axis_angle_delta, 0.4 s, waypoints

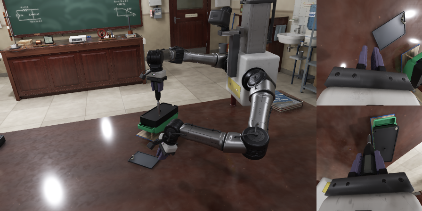R 548 81 326, 0 0 -100, 79 -61 0, 29. L 559 381 95, 36 -19 -91, 30 -90 31, 14. Base. Camera 592 1327 779, -3 -91 -41, -100 6 -6

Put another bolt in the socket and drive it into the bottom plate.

right position: 1.0 -1.0 0.0; gripper: 0.0
left position: 1.1 1.3 -0.2; rotation: -0.15 0.40 0.90 17.6; gripper: 1.7
base: 0.0 0.0 0.0
